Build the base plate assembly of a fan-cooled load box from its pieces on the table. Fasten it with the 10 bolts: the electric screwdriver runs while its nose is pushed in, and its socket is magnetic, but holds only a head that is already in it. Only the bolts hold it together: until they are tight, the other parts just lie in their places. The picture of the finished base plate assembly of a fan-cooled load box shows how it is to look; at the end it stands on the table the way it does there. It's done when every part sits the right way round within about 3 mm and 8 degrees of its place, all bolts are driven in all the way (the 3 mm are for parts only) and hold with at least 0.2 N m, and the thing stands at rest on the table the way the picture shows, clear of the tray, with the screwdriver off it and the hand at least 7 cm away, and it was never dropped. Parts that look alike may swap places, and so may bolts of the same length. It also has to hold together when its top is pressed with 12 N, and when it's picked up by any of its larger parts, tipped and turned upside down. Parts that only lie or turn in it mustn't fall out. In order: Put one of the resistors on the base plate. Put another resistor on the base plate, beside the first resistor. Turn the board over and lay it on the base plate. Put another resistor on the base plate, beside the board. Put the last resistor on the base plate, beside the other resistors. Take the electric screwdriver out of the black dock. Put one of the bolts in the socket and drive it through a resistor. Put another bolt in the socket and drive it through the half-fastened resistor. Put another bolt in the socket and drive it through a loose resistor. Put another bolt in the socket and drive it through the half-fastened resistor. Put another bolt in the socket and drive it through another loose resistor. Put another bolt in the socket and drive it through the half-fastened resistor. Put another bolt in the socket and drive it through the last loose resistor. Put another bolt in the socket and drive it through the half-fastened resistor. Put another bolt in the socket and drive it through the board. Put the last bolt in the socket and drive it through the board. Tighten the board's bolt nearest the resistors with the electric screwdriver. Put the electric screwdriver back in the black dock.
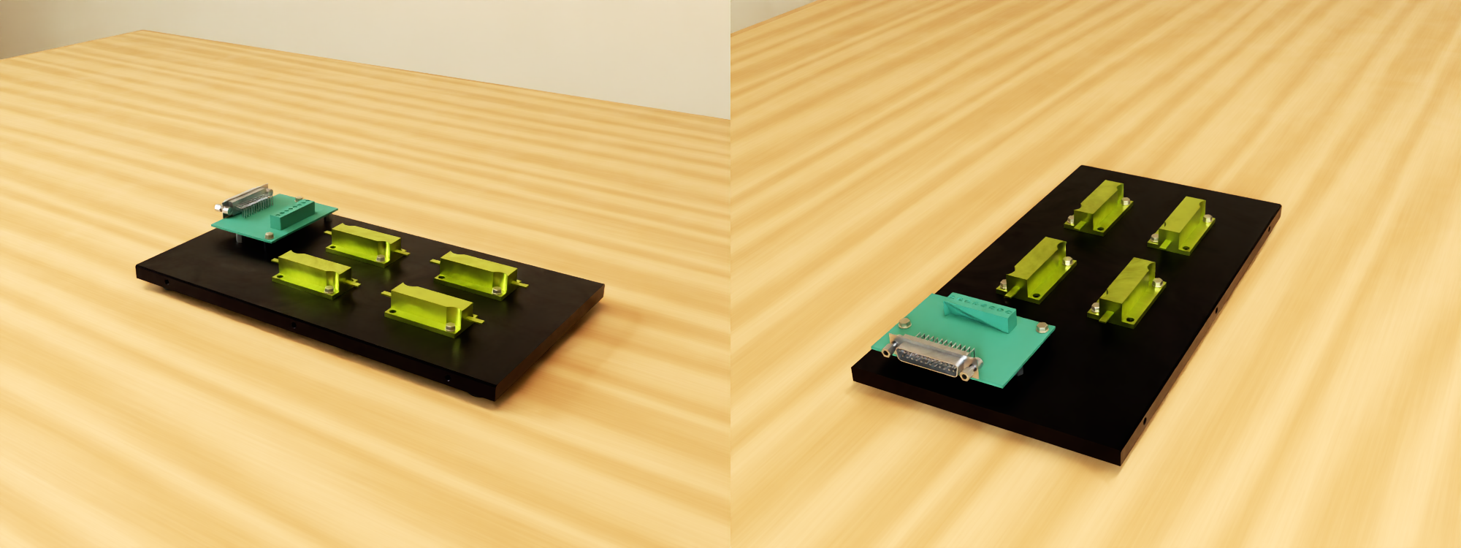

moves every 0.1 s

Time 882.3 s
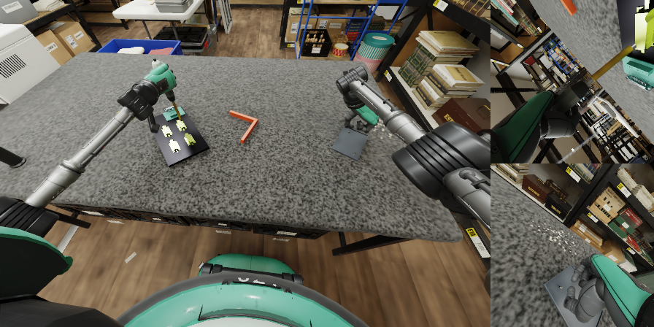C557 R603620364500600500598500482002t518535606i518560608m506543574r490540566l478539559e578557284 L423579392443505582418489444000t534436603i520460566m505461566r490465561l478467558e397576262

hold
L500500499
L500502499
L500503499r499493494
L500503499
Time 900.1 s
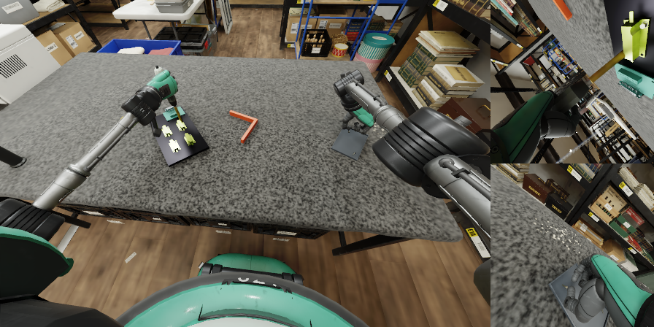C556 R604619369500600500598500482002t518535606i518560608m506543574r490540566l478539559e569548292 L423580396444507583417489445000t534436603i521460566m505462566r490465561l477467558e399573266

hold
Lm500492493
Li501492492l501493490
hold
Li500492492m500493493
hold
hold
Lm500492493
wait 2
Lm500493493
R500501502501500500500
R499503504505500499500
R499505505509500499500
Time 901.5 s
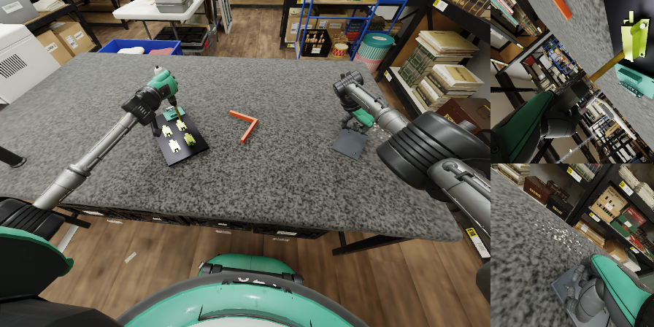C556 R604619370501600504598500482002t518535606i518560608m506543574r490540566l478539559e571550291 L423580396444507583417490445000t534436603i520460566m505462566r490465561l478467558e399573266

R499509504510500498500
R499510504509500499500
R498509503
R500506501
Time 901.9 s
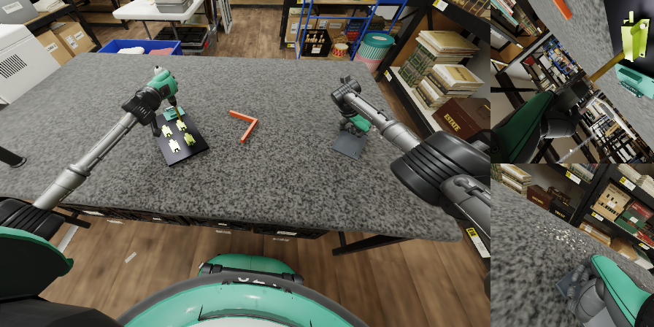C556 R604623372502599514598500482002t518535606i518560608m506543574r490540566l478539559e579555286 L423580396444507583417489445000t534436603i520460566m505462566r490465561l478467558e399573266

L500507500
hold
L500506500
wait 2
L500507500i501492493
R500501500
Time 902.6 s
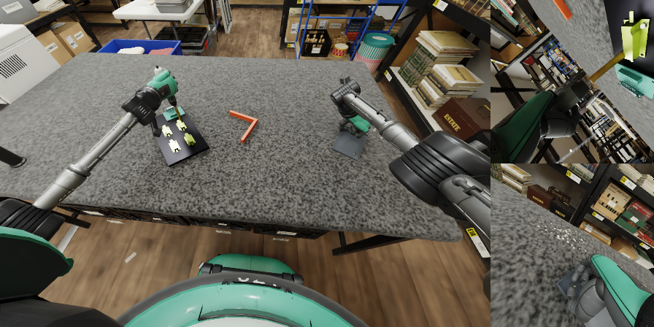C556 R604623372502599514598500482002t518535606i518560608m506543574r490540566l478539559e578555286 L423580396444507583417489445000t534436603i520460566m505462566r490465561l478467558e399573266

R500502500 L500506500
R501503501 Ll500493490
R500502501
L500507500
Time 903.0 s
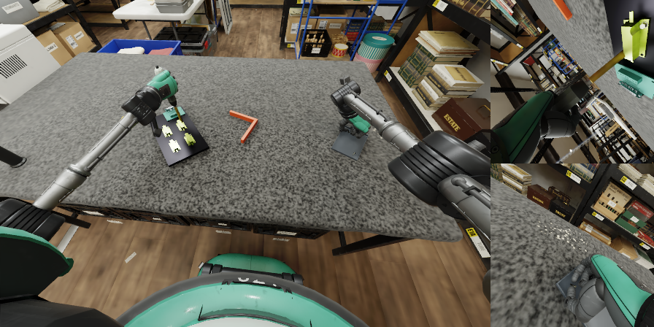C556 R604624372502599514598500482001t518535606i518560608m506543574r490540566l478539559e578555287 L423580397444507583417489445000t534436603i520460566m505462566r490465561l477467558e399573266

Ri500499500
hold
Rt500502499i500497499m500500499r500500499
Rt500503498i501496498m500500497r500500497l501500497
R500502501
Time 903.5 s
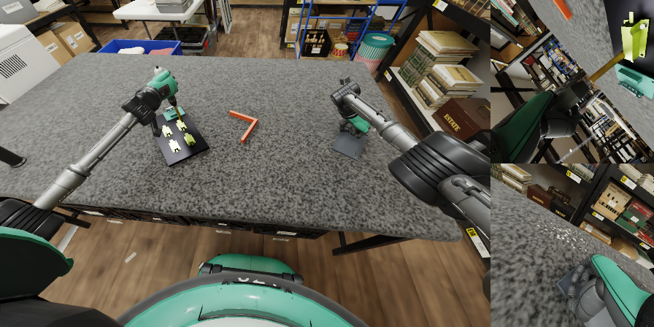C556 R604624372502599514598501482000t518537605i519557607m506543572r490540564l479539558e578556287 L423580396444507583417489445000t534436603i520460566m505462566r490465561l477467558e399573266

Rt500502499m500500497r500500497
R500501501t500502500i500499500m500500497r500500497l501501498
Ri500499500m500500497l501501498
Ri500499500m500500497r500500497l500501498 Li502492492
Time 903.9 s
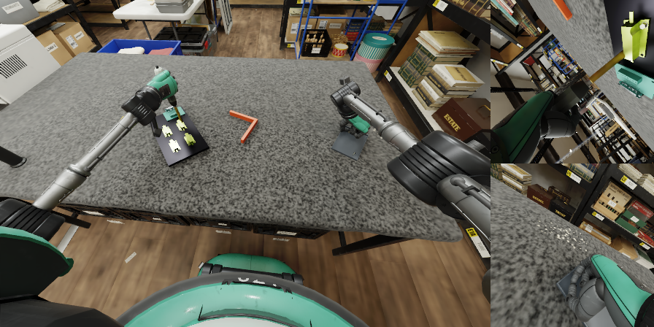C556 R604624372502599514598501482000t518539605i519555606m506543569r490540561l479540555e578556287 L423580396444507583417489445000t534436603i520460566m505462566r490465561l477467558e399573266

Rt500502500i500498500m500500497r500501497l500500498
Rm500500497l500501498
Rm500501498 Li501492492
Rt500502500i500499500m500501498r500501499l500501499
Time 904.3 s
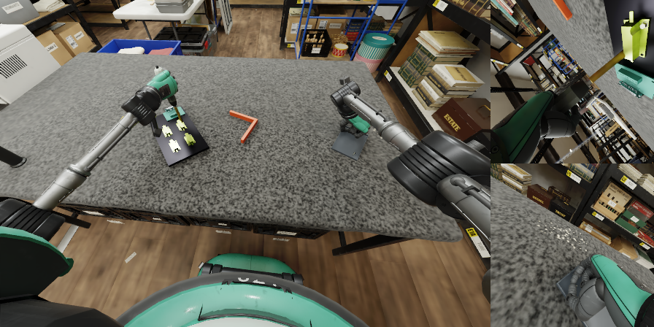C556 R604624372502599514598501482000t518540605i519554606m507544565r490541558l479541553e578556287 L423580396444507583417489445000t534436603i521460566m505462566r490465561l477467558e399573266

Ri500498500
R500500501r500501499
Rt500502499r500501499
R500500501t500503499i500498499
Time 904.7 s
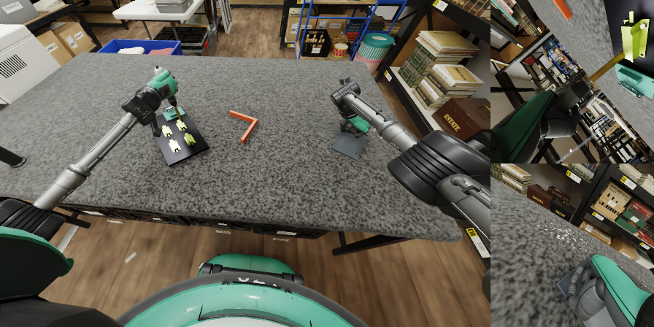C556 R604624372502599514598500482000t518540605i519553607m507544564r490542557l478541552e578555287 L423580396444507583417489445000t534436603i521460566m505462566r490465561l477467558e399573266

Li500492492
Ll501493490
Ri500497499
hold
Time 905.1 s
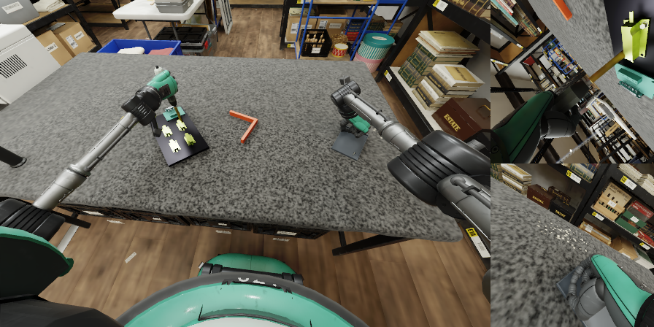C556 R604624372502599514598500482000t518540606i519553607m507544564r490542557l478541552e578555287 L423580396444507583417489445000t534436603i520460566m505462566r490465561l478467558e399573266

hold
hold
R500500500
hold
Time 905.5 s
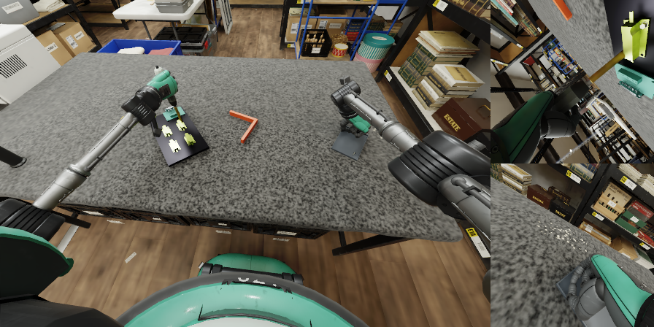C556 R604624372502599514598500482000t518540606i519553608m507544564r490542557l478541552e578555287 L423580396444507583417489445000t534436603i520460566m505462566r490465561l478467558e399573266

R500499500i501497498
hold
Li501492492
R499498501
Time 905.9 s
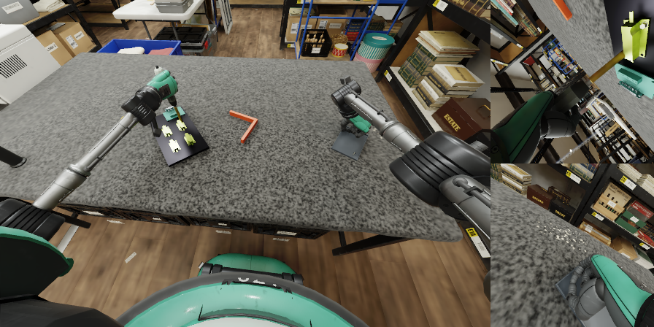C556 R604623372502599514598500482000t518540606i519553607m507544564r490542557l478541552e579556286 L423580396444507583417489445000t534436603i520460566m505462566r490465561l478467558e399573266

hold
hold
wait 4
R500500500
R500499498500499500500
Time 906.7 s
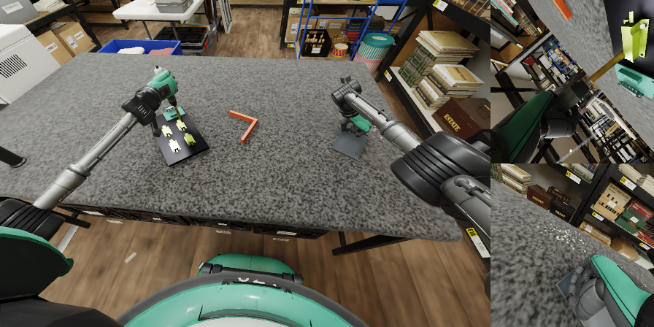C556 R604623372502599514598500482000t518540606i519553607m507544564r490542557l478541552e579556286 L423580396444507583417489445000t534436603i520460566m505462566r490465561l478467558e399573266

R500497493500497500500
R499496483500493500500
R498497473500489500500 Lm500492494
R497499467500486500500 L500506500
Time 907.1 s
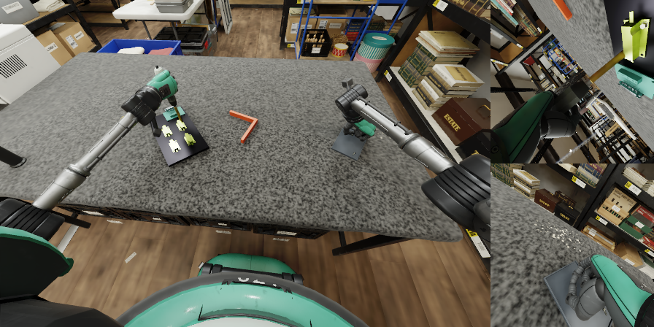C556 R604621364501599515600500493000t518540606i519553607m507544564r490542557l478541552e592560278 L423580396444507583417489445000t534436603i520460566m505461566r490465561l478467558e399573266

R496502467500486500500 Li502492492
R496505475499489500500 Ll500493490
R497508486499493500500t501503499
R499507496
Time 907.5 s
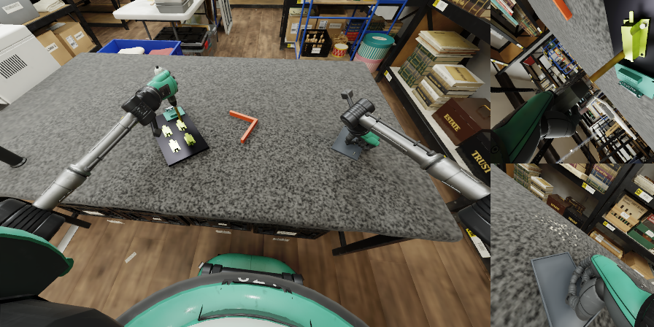C556 R602623355499599515600500506000t518540606i519553607m507544564r490542557l478541552e603562266 L423580397444507583417489445000t534436603i521460566m506461566r490465561l477467558e399573266

R500505500 L500507500m500493493
R500503501 Li501492493
hold
Li500492493m500492493
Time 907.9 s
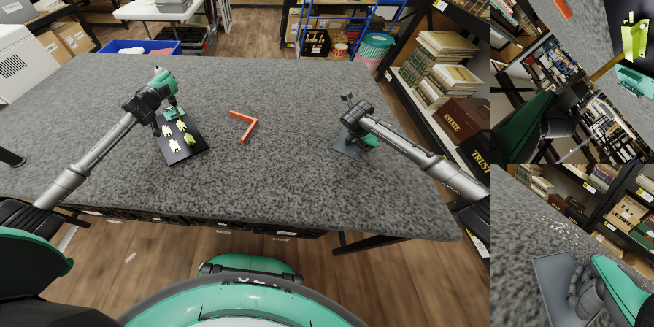C556 R602624355499599515600500506000t518540606i519553607m507544564r490542557l478541552e603562266 L423580396444507583417489445000t534436603i521460566m506461566r490465561l477467558e399573266

hold
Lm500493493
Li501492492
Rt500502499i500498499
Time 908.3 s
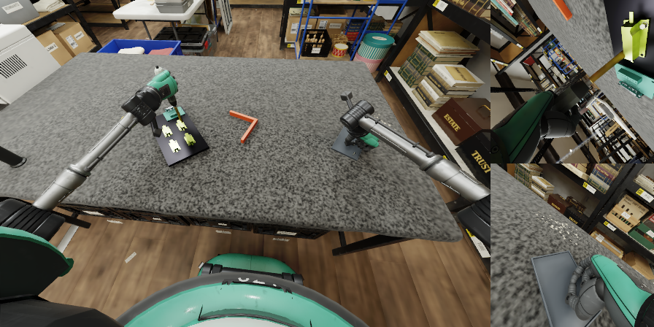C556 R602624355499599515600500506000t518540606i519553607m507544564r490542557l478541552e603562266 L423580396444507583417489445000t534436603i520460566m506461566r490465561l477467558e399573266

Rt500501500i500499500 Lm500492493
Rt500499500i500501500
Rt500498500i500502500 Lm500493493
Rt500497500i500503500
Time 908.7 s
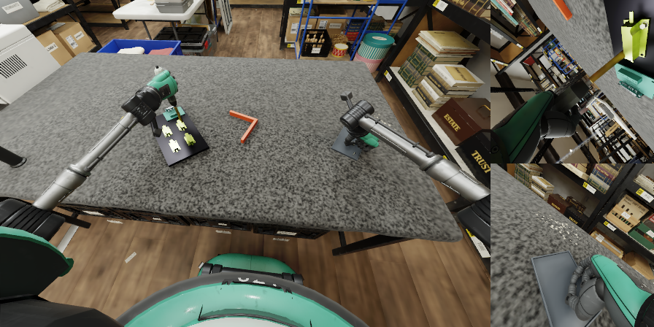C556 R602624355499599515600500506000t518539606i519554607m507544564r490542557l478541552e603562266 L423580396444507583417489445000t534436603i520460566m506461566r490465561l477467558e399573266

hold
Rt500498500i500502500
Rt500498500
Rt500497500i500503500
Ri500502500
